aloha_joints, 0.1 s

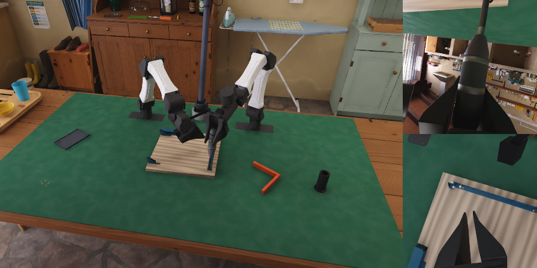R joints 41 27 90 57 60 102, 296 63 81, -26 43 -86, 86 51 0, 12. L joints 25 -10 133 -14 91 0, 447 120 160, 86 -39 -33, 42 91 0, 35. Camera 1441 267 916, -80 -15 -58, -18 98 0
[0.439, -0.182, 2.328, -0.242, 1.582, 0.002, 0.46, 0.708, 0.478, 1.571, 0.992, 1.053, 1.774, 0.17]

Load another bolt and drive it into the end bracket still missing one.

[0.439, -0.182, 2.329, -0.242, 1.581, 0.002, 0.33, 0.708, 0.478, 1.571, 0.992, 1.053, 1.774, 0.17]
